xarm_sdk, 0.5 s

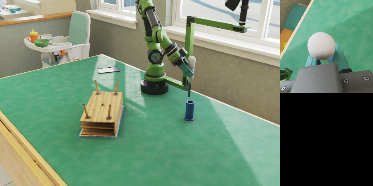R 125 363 245, -36 59 -72, 84 54 2, 33. Camera 1105 1139 717, -59 -68 -42, -76 66 0
arm.set_servo_cartesian([124.6, 362.9, 245.3, 178.7, -43.8, 123.4])
arm.set_gripper_position(297)

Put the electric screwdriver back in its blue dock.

arm.set_servo_cartesian([116.2, 366.6, 163.2, 178.6, -44.0, 123.4])
arm.set_gripper_position(0)
